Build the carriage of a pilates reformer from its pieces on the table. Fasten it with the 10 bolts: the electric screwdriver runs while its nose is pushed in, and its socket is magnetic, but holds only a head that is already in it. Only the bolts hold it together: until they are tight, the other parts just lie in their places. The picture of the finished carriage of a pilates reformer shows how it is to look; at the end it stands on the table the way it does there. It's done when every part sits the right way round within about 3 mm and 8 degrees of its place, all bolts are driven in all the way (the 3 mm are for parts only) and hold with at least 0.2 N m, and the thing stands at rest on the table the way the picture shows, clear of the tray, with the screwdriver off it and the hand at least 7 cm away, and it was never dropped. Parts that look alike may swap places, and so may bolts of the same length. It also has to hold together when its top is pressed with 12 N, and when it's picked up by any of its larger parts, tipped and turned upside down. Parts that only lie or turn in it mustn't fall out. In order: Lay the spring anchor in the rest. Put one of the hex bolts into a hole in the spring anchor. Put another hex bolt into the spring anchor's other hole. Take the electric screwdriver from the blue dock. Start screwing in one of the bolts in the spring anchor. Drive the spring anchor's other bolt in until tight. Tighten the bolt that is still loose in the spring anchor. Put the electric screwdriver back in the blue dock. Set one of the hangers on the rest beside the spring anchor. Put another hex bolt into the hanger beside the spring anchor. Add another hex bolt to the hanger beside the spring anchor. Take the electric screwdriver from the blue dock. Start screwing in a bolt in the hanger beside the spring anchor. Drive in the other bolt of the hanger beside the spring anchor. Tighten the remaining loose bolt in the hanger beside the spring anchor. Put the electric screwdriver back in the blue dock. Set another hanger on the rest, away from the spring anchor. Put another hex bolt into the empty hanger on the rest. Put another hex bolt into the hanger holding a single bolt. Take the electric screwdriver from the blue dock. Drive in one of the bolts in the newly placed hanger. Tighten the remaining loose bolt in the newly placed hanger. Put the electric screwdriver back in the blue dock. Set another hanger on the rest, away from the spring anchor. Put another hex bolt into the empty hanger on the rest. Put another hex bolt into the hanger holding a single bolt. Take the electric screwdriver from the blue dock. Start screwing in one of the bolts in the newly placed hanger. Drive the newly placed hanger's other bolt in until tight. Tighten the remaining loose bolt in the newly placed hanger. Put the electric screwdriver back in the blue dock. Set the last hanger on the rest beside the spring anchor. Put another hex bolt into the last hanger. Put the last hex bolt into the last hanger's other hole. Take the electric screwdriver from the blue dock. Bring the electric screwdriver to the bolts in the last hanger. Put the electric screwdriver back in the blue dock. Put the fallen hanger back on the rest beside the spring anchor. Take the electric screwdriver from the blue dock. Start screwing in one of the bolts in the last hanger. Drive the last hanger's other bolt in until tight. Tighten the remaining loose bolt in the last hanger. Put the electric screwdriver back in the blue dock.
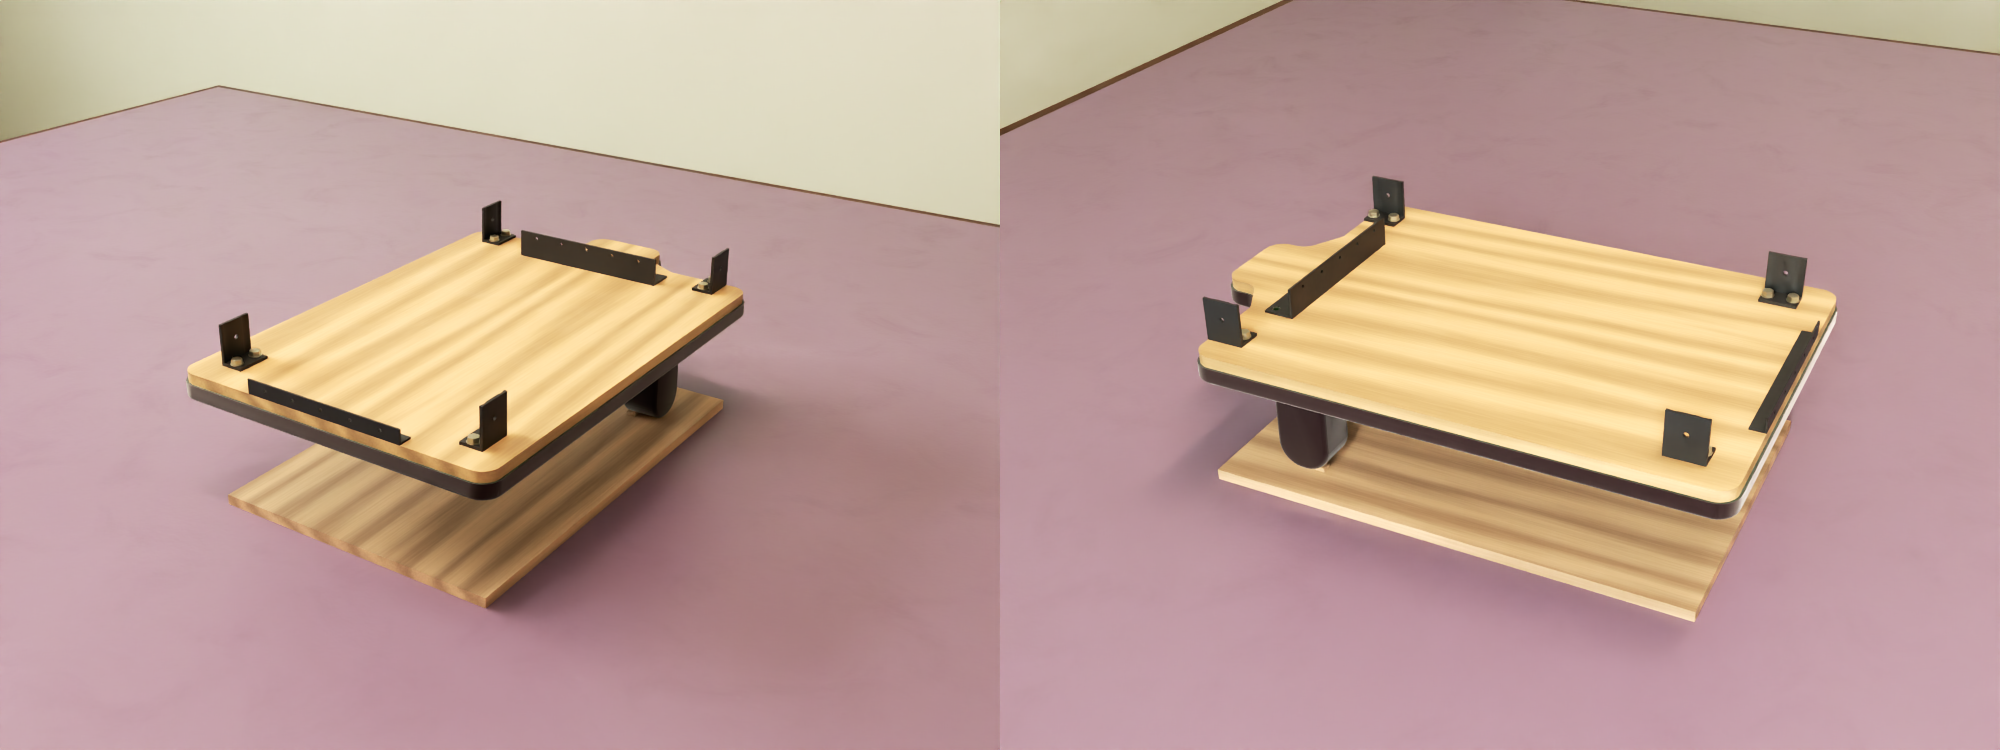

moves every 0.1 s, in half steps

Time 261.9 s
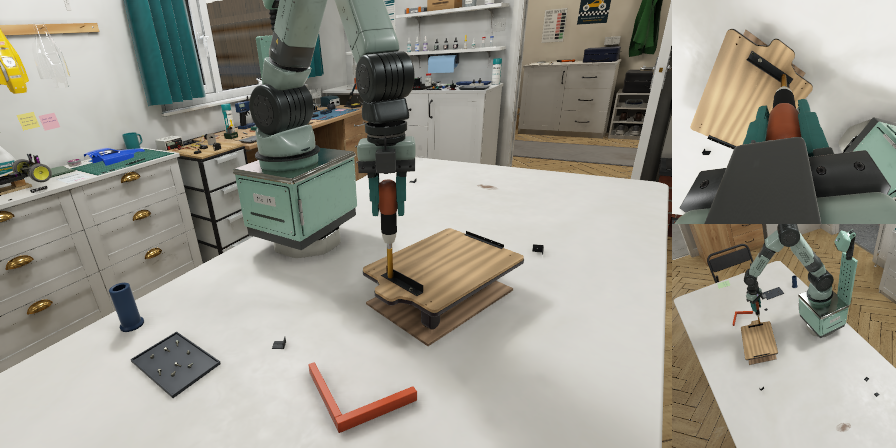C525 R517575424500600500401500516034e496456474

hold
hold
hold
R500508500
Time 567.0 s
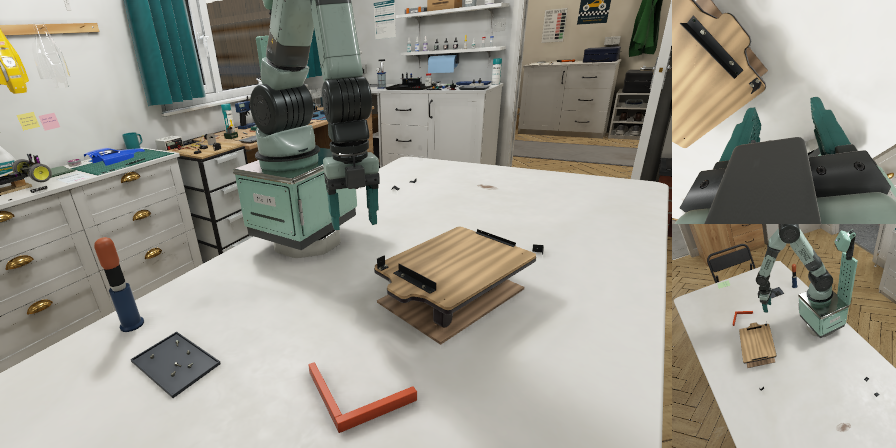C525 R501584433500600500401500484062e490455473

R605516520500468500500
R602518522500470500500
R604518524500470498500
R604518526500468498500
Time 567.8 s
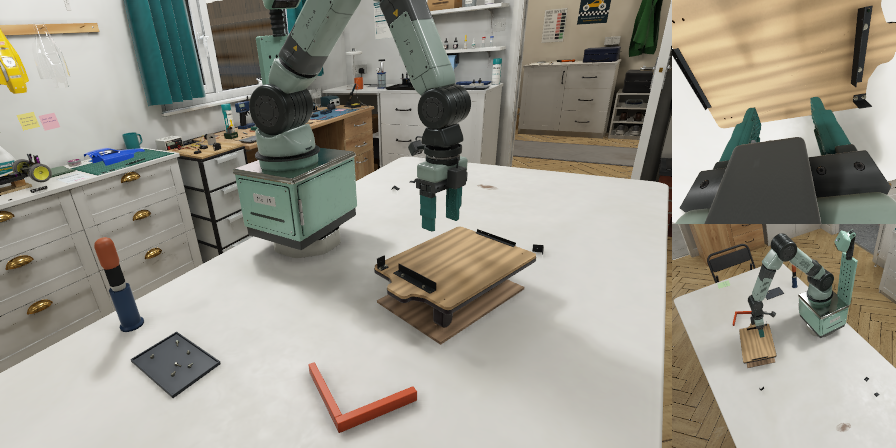C525 R548592444500600500420500439062e514465476

R601518532500468500500
R601520538500468500500
R605522540500468498500
R602524542500468498500
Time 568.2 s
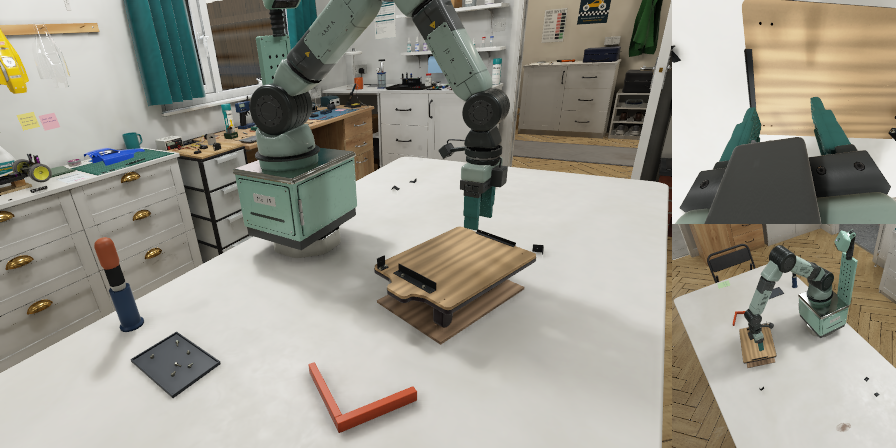C525 R570597451500600500436500423062e525473478

R598524542500468500500
R600522544500468500500
R598522544500468498500
R598526548500466498500
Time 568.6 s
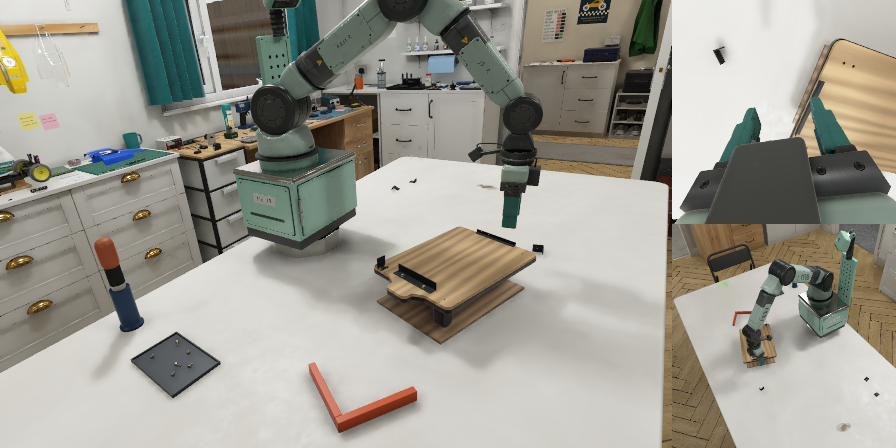C525 R588601459500600500454500411062e535484481

R598526548500468498500
R600526548500468500500
R592524545500470500500
R578522542498472498500
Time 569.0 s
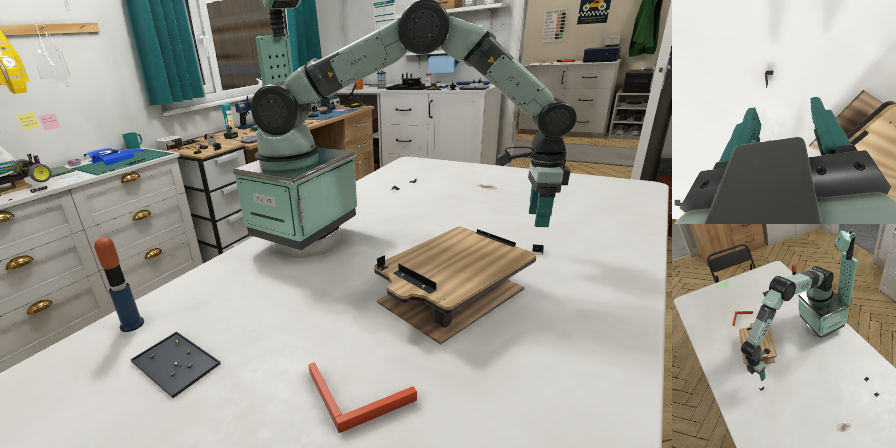C525 R608606469499600500476500403062e545499485

R561518534500478498500
R540514524500484498500
R521510512500492498500
R509504507
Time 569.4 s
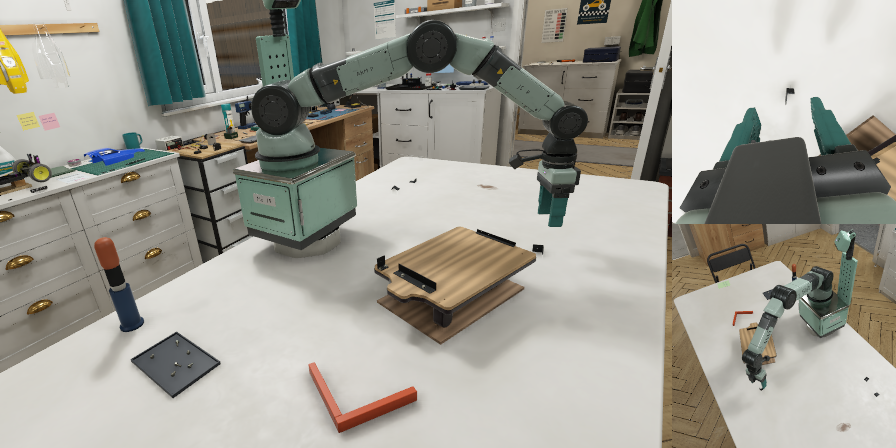C525 R618609474500600500488500401062e549509488

hold
R500500500500500500500
hold
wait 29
R498504500500502498500
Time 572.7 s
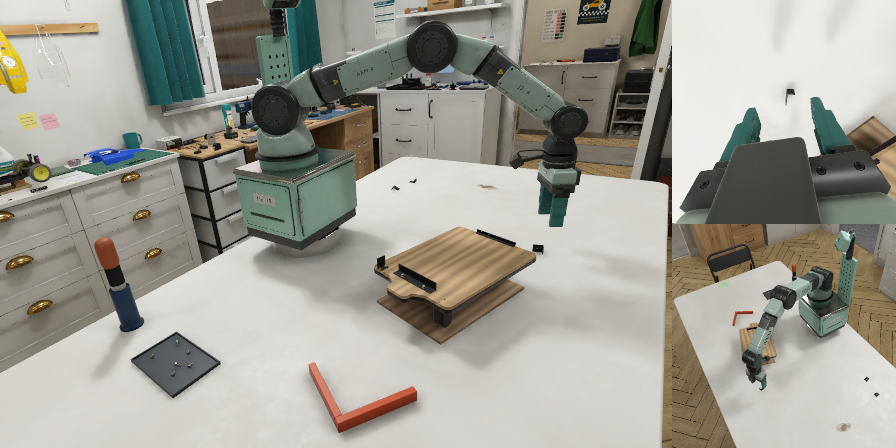C525 R618609474500600500488500401062e549509488

R494512499499508492500
R492520499497512486500
R490526503496516482500
R486532503496518478460
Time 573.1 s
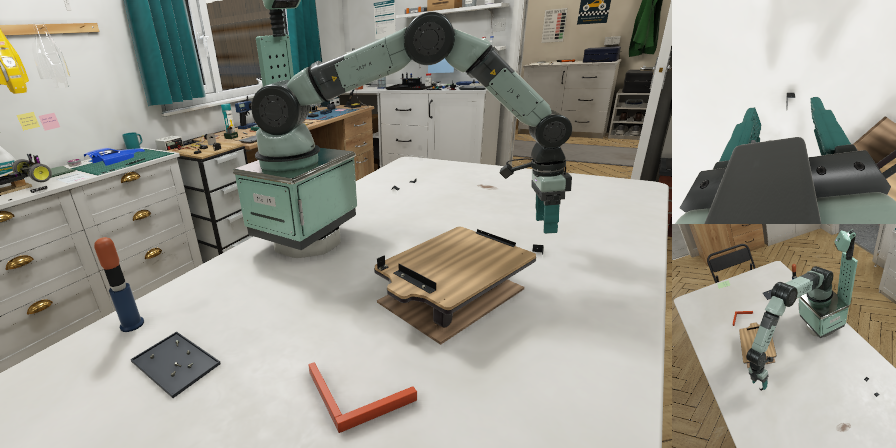C525 R616614475511599497478500402062e548505489

R484534502496520478460
R484536500494520479460
R486534501494518481469
R488532501494514483500
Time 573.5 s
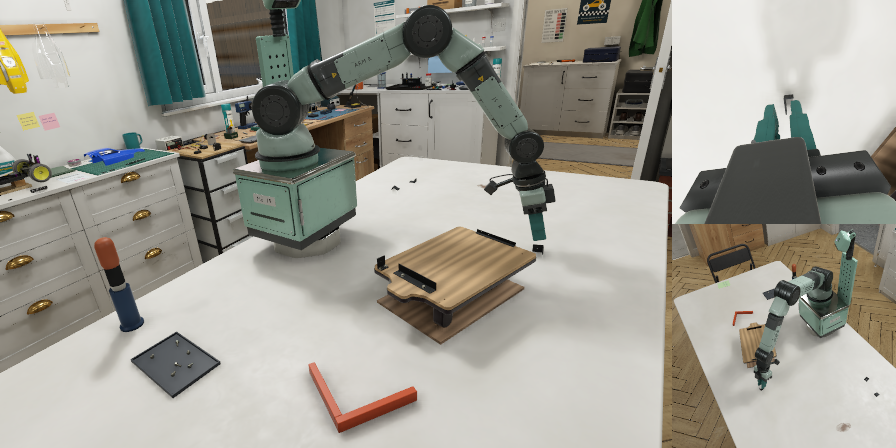C525 R613621475525596491465500406016e548502492

R492528501495510487500
R496520502497506494500
R498510500
hold
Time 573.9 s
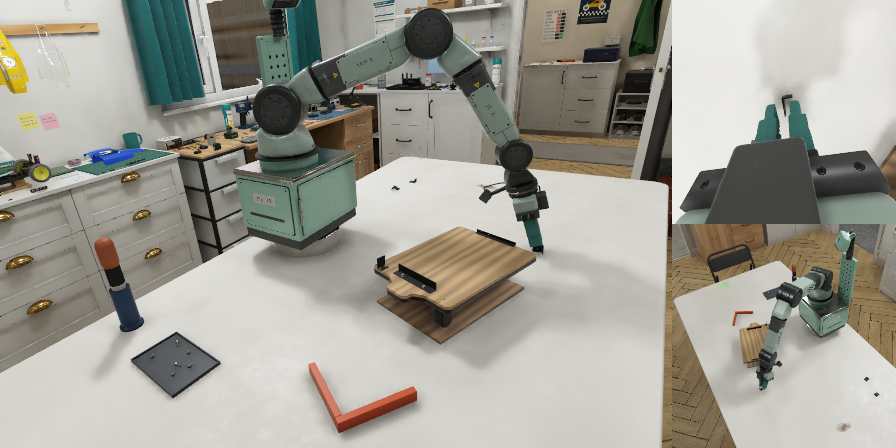C525 R612625475528595488462500408016e549504496

hold
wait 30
R500506500502502498500
R500514502
R498516502
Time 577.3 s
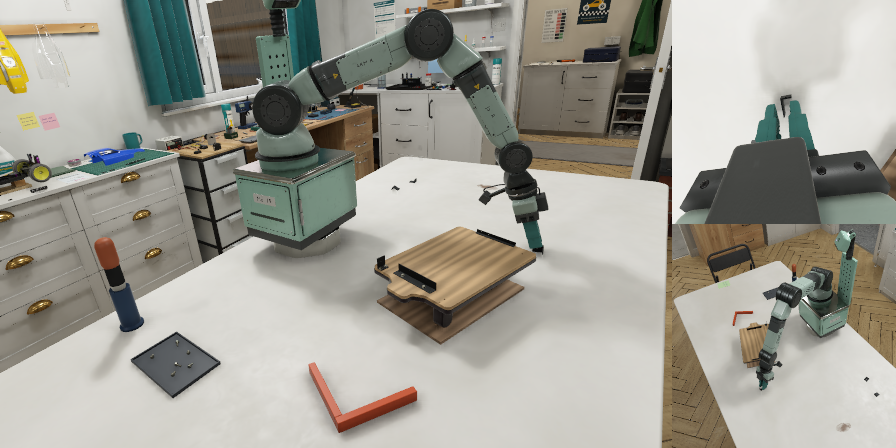C525 R612626475529595489461501408016e549505495

R500514502
R502508500
R500506500
hold
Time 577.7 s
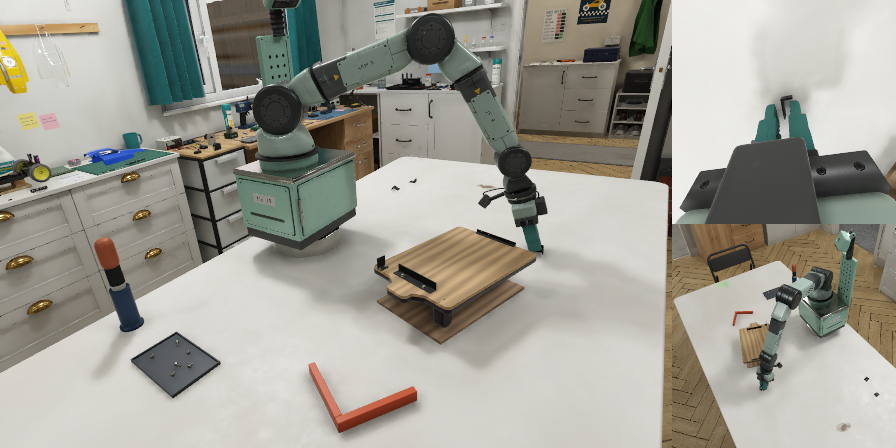C525 R612628475529595489461501408016e550506495

R500502500500500500484
hold
hold
hold
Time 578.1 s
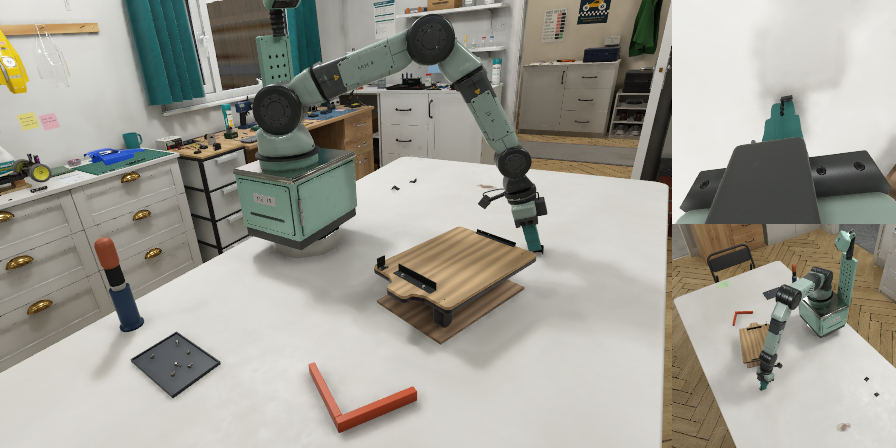C525 R612629475529595489461501408001e550506495

hold
hold
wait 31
R498496500500502502500
R492482495501510506500
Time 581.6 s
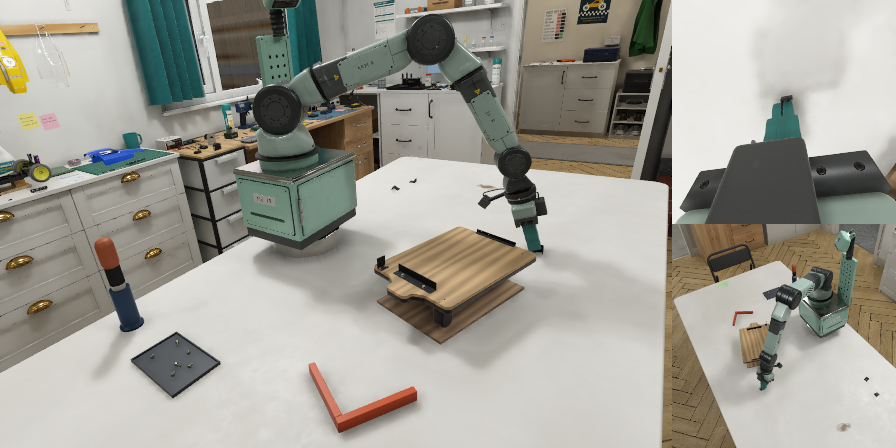C525 R612628475528595488461501408001e550506495

R489468491505518513500
R485464485508524517500
R484466480512528519500
R480470480512530519500
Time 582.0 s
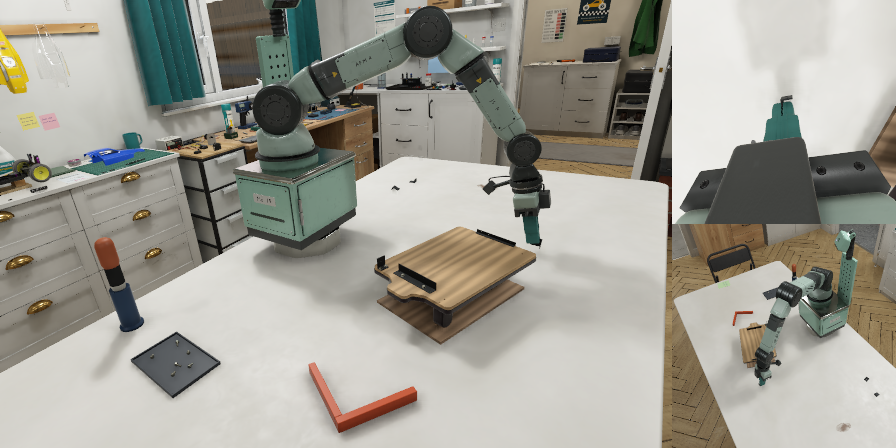C525 R609622472516598491446501416001e549503495

R480468478514532519500
R480470480514530519500
R480472478516530518500
R482474478516530518500
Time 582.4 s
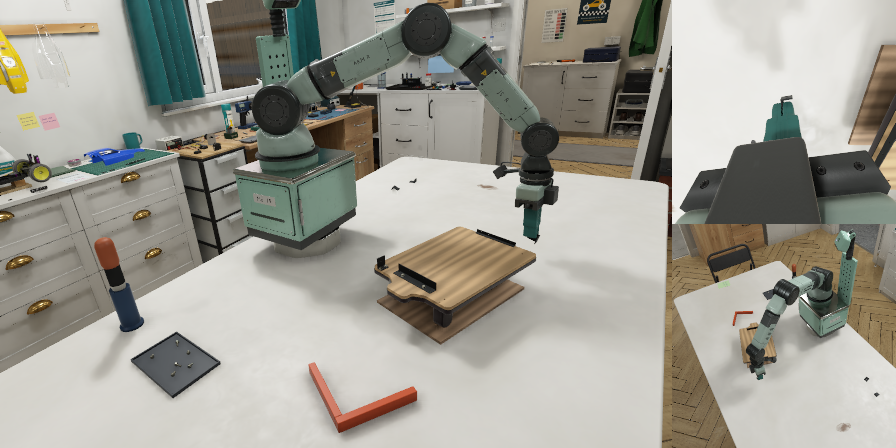C525 R605615468502600499429501430001e547502490

R482474476519532516500
R480476478519532516500
R478476476519532514500
R480478478519530512500
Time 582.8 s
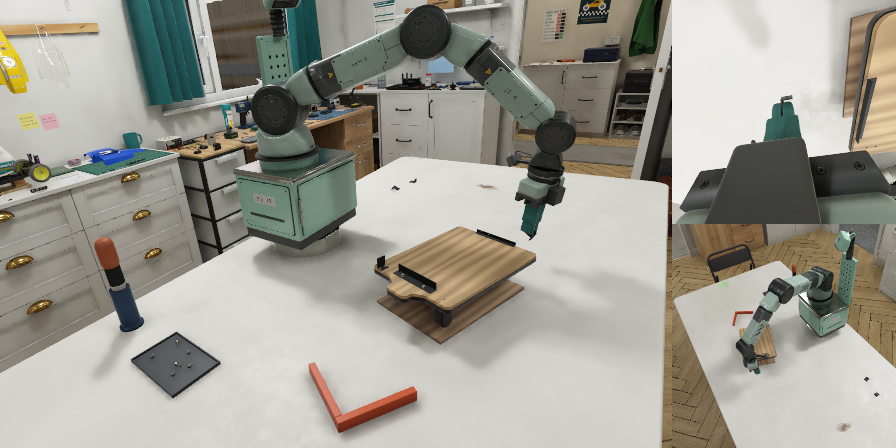C525 R600610463492599514414500448001e546503482

R482478476521530512500
R482478476523530510500
R482478476523530508500
R482480476521530508500
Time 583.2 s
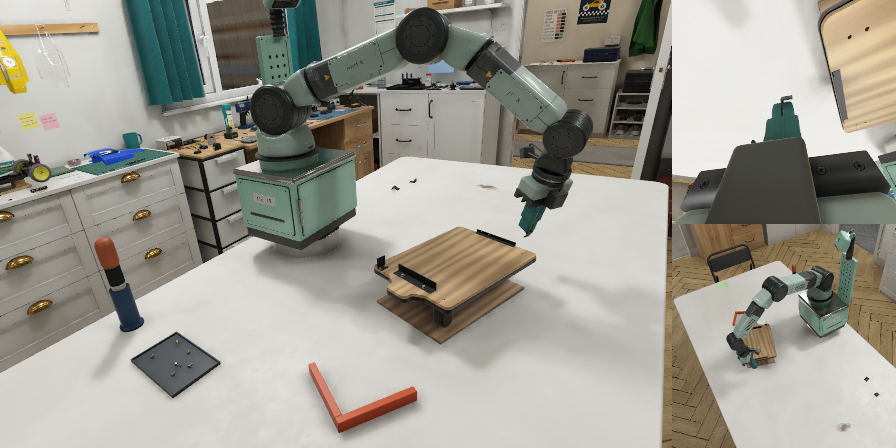C525 R597605458490595531405501469001e543504473

R482482476522530506500
R480482474524530504500
R482482476524530504500
R480482474524532502500e478504460
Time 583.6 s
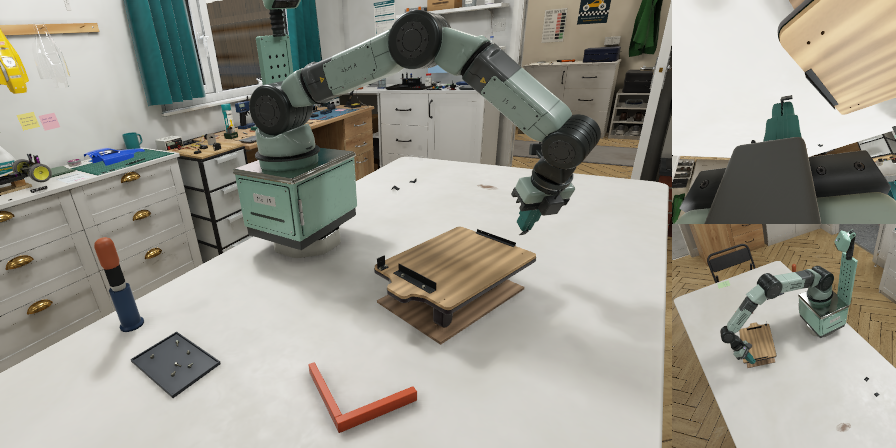C525 R593602454495589546401501487001e539505463

R480482474524532500500
R479484472524530500500
R480486474524530498500
R481486472524532496500
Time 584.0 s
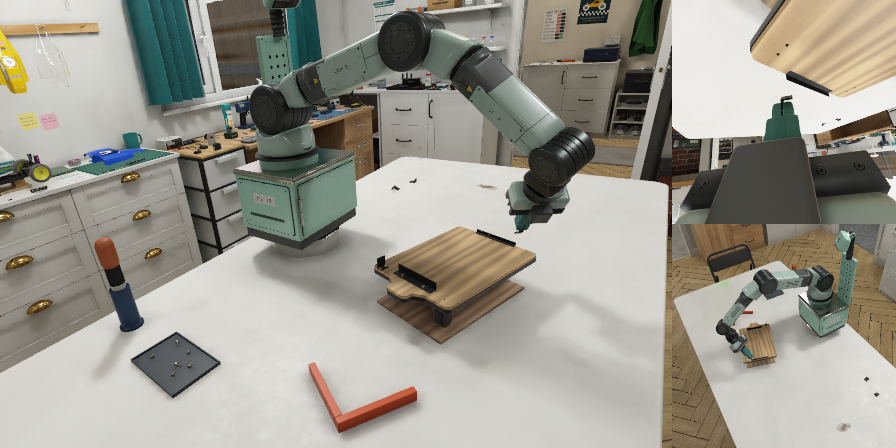C525 R588598448508578562401500513001e533505455

R481486472522532496500
R479490472523530494500
R478494474523530494500
R478496474523530492500
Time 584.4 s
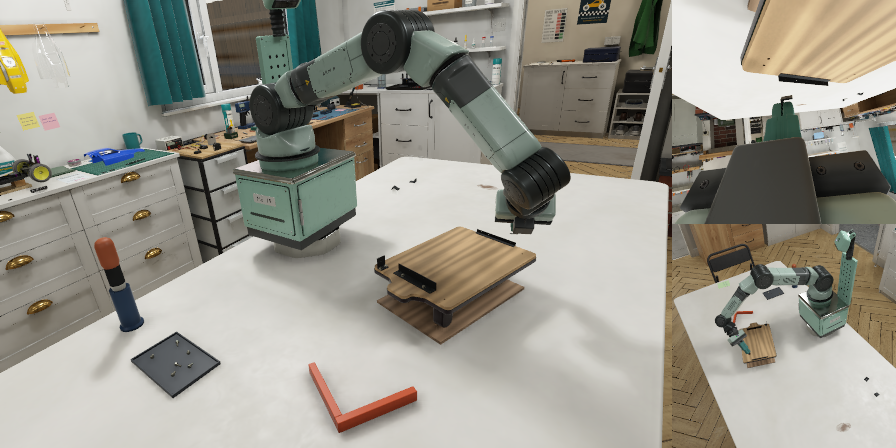C525 R584596442526566570406500535001e525505446

R478498474521530490500
R477502472521532488500
R477506472521530488500
R476514474519526490500
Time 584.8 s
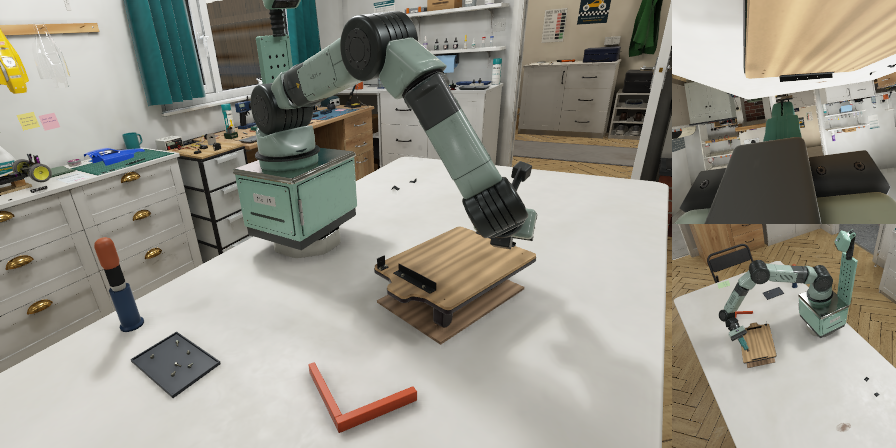C525 R580596437545554571415501553001e515506437

R482522478515524491500
R487530487509516493500
R495528493505508494500
R496520498
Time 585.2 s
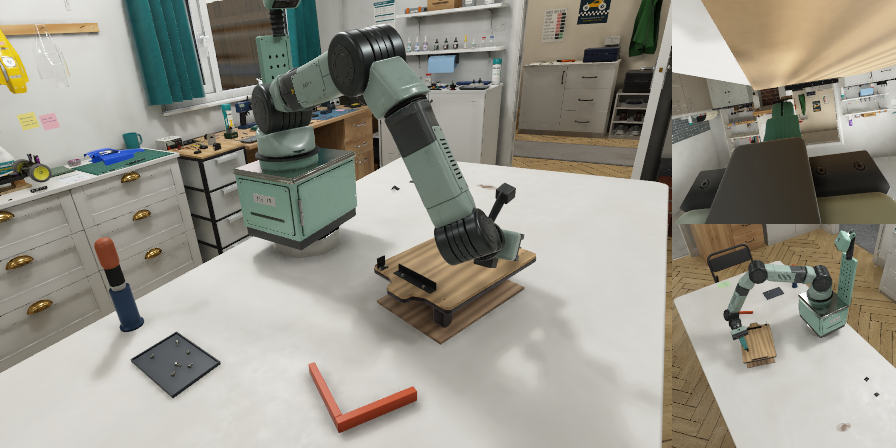C525 R576601433558544568424500564001e510511432

hold
hold
R500500500
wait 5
R502504500
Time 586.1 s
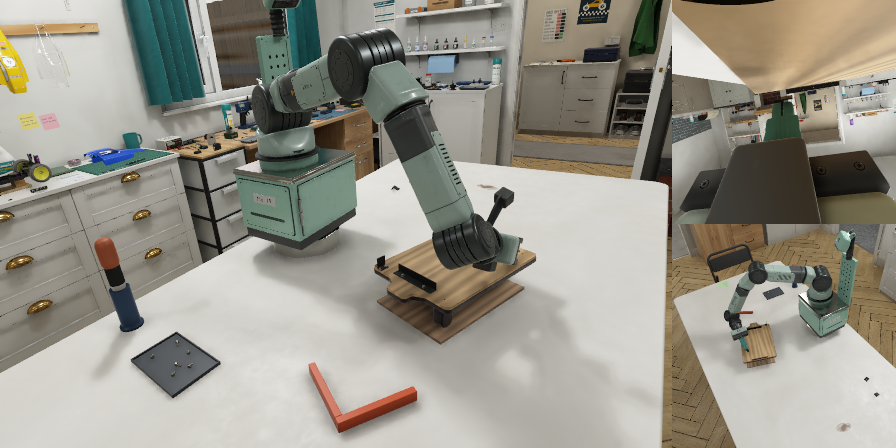C525 R576602433559544568424500565001e510512432

R502508500
R502512502
R500512502
R500508502
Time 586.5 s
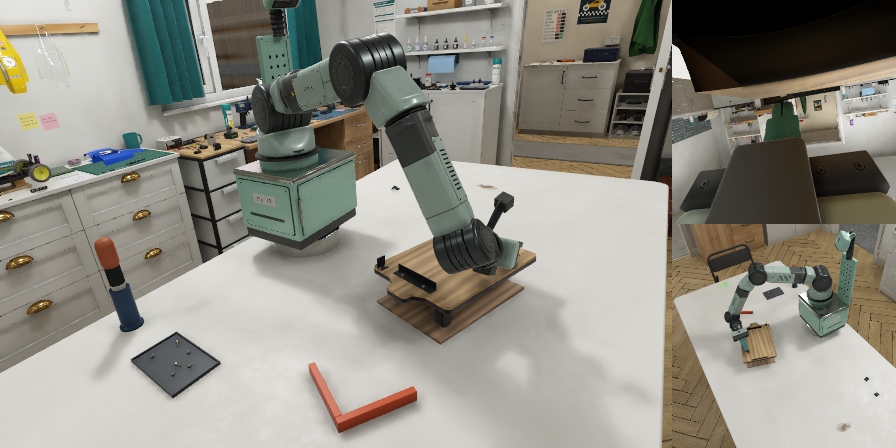C525 R576604433559544568424500565001e511514431

R500504500
hold
R500502500500500500515
hold
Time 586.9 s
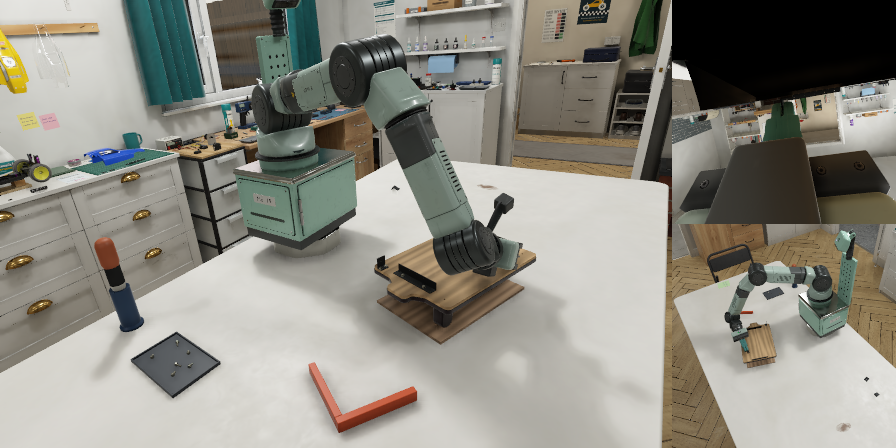C525 R576605433559544568424500565009e511514431

hold
hold
R500496500
R498490498
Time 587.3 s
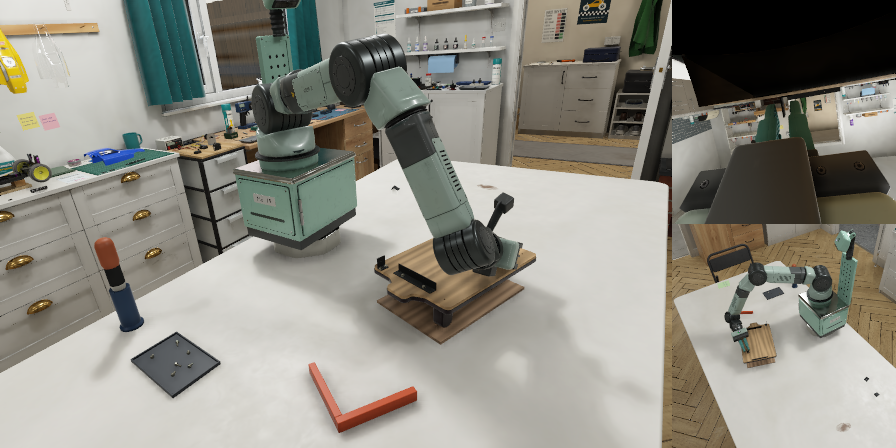C525 R576605433559544568424500565015e511514431

R496488496
R496492496
hold
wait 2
Re483502488
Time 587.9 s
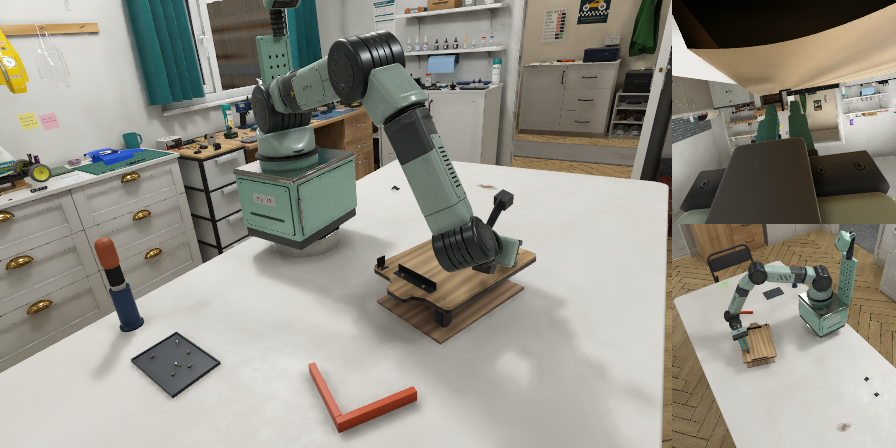C525 R576603433559544568424500565015e510513431

hold
hold
hold
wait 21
R498494498496494504500
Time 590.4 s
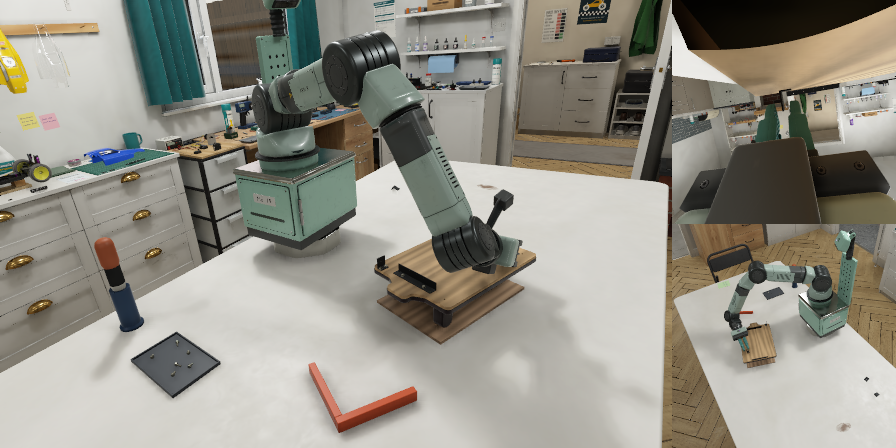C525 R576603433559544568424500565015e508513430

R494486495491486507500
R496482496487478509500
R496486498485472511516
R498492500483470510500
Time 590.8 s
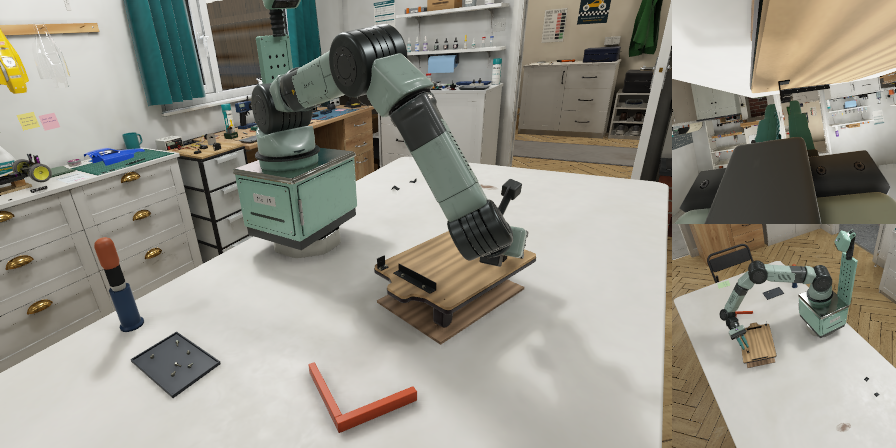C525 R575600432546553572416500554017e512510433

R500494500481470510500
R500498500479470510500
R500498498477468508500
R498500500479468508500
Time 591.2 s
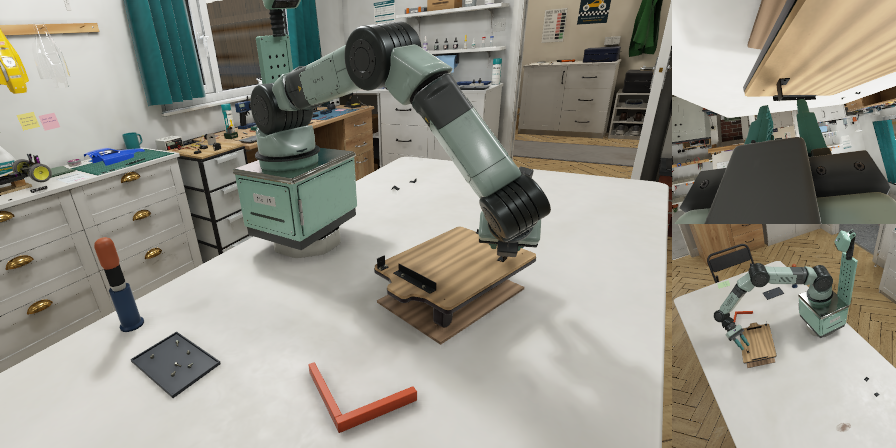C525 R575599432526566571406501534031e519509438

R498500500479468506500
R500502500478470504500
R502500502478470504500
R502500502478468502500
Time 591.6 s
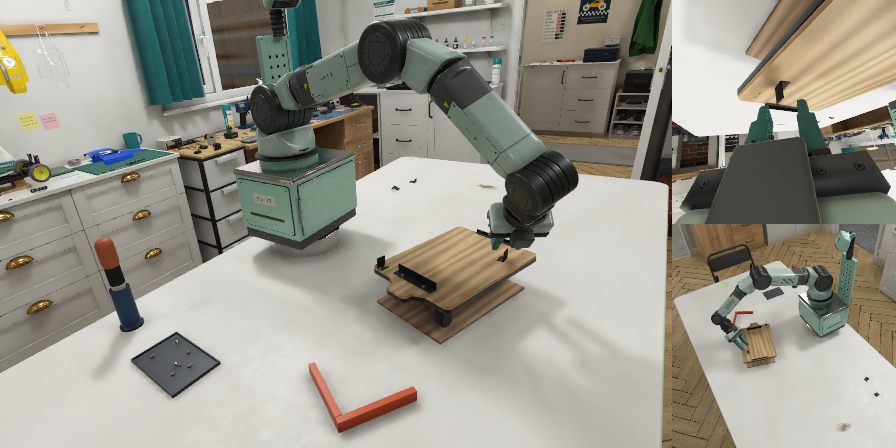C525 R575600432510576564401501514031e525508444

R500502500478468500500
R500502500478470500500
R500502502478470500500
R500502502478468498500
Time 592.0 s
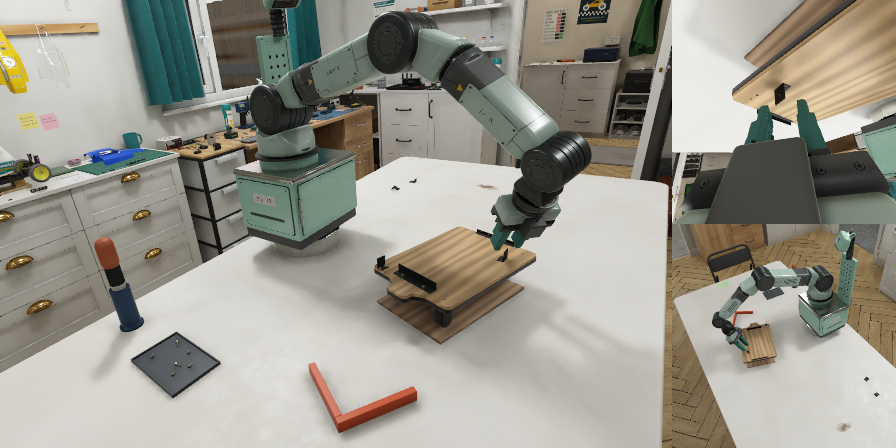C525 R575600432495586550401500489031e529505450

R500502502478468496500
R502502502478468494500
R500502502479470492500
R500504502479470492500
